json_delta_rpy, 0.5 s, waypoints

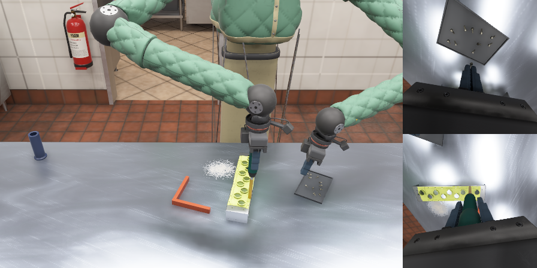R 760 -77 197, 0 0 -100, 100 0 0, 34. L 648 119 68, -1 -23 -97, 97 -24 5, 2. Base. Camera 1618 -223 877, -83 -1 -56, -1 100 0

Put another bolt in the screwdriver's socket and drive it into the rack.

{"right": {"position": {"x": 0.2, "y": -0.6, "z": -2.0}, "rotation": {"roll": 0.3, "pitch": 0.0, "yaw": 0.0}, "grip": 0.00}, "left": {"position": {"x": 8.2, "y": -13.9, "z": 10.0}, "rotation": {"roll": -0.5, "pitch": 12.6, "yaw": 41.8}, "grip": 0.00}, "base": {"forward": 0.0, "left": -0.4, "turn_left": 0.0}}
